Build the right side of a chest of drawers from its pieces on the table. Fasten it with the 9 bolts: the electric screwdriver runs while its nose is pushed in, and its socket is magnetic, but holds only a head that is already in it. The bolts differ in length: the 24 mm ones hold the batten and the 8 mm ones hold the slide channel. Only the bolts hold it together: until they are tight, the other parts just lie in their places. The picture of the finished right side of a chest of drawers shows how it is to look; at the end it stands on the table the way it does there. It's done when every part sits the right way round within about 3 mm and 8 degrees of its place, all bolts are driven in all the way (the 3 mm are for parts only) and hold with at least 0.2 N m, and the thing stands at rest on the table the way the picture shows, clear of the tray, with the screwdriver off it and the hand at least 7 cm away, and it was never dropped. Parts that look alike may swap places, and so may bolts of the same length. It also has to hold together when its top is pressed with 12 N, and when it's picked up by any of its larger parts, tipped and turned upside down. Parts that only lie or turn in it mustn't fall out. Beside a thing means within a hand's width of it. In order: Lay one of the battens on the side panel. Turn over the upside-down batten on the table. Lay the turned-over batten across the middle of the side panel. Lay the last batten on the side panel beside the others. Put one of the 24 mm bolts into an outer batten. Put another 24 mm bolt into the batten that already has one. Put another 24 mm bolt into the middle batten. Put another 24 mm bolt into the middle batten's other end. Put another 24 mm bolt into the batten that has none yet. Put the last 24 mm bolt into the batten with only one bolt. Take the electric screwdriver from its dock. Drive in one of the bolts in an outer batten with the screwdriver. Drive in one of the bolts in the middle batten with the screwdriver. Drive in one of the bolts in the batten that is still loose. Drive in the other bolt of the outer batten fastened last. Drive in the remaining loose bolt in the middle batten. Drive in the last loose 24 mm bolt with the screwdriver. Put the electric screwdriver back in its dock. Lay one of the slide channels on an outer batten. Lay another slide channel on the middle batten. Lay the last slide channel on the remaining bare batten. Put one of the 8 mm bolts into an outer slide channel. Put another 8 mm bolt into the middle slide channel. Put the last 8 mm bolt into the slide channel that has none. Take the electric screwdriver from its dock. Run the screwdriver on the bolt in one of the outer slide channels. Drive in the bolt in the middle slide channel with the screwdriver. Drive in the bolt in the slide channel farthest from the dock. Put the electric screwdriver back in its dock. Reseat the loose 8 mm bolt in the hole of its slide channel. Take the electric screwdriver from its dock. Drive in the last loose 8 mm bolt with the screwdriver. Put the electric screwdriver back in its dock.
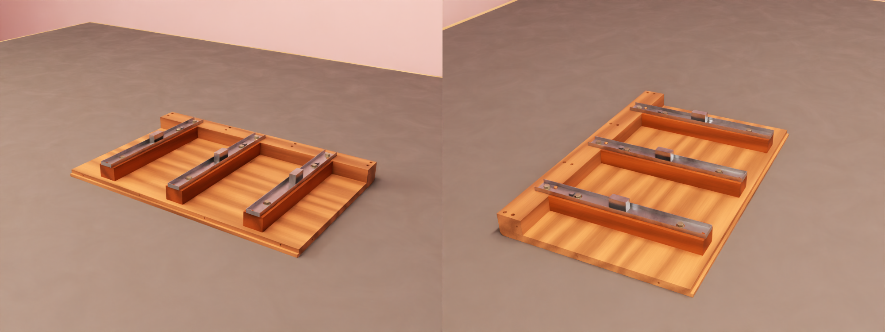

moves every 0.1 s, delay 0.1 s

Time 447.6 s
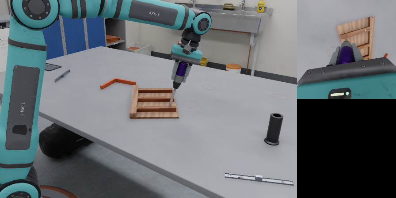C523 R530590512472596499404472499035

R508500499500500508500
R504497500500500504500
R501493500
R500489500
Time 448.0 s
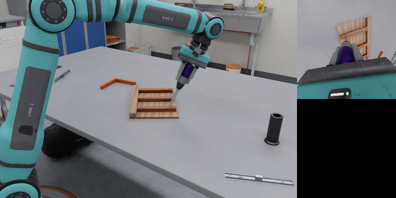C523 R533591512461592500408461499035

R503483497
R507479494
R518478486500500498500
R528480477500500496500
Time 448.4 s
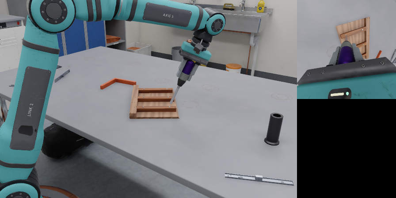C523 R534587512461592500408461499035

R538481470500500494500
R543481466500500493500
R545481464500500492500
R546480463499500492500
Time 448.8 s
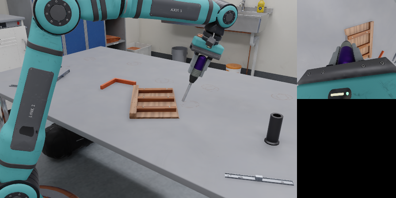C523 R544581504466594500406466499035

R546480463499500492500
R547481462499499492500
R547483463500500492500
R545481463500500492500
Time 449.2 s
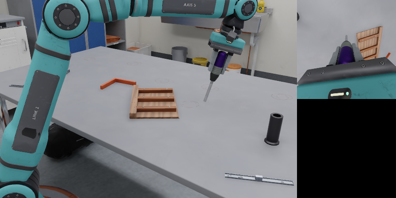C523 R562574489475597500403475500035

R544480463500500492500
R544479463499500492500
R544480463499500492500
R545481464499500492500
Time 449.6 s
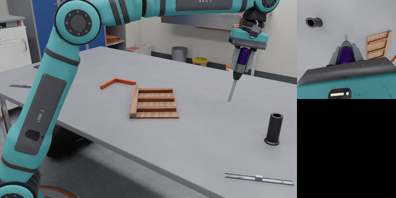C523 R578567476484599500401484499035

R544481465500499492500
R544482466500500492500
R540484468500500493500
R535486471500500494500
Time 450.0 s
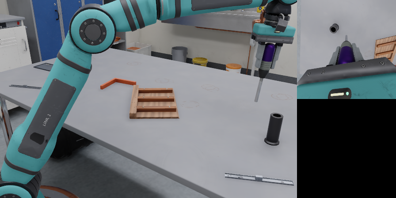C523 R594561464493600500400493499035

R524493479499500495500
R513500487
R504505495
R500506499
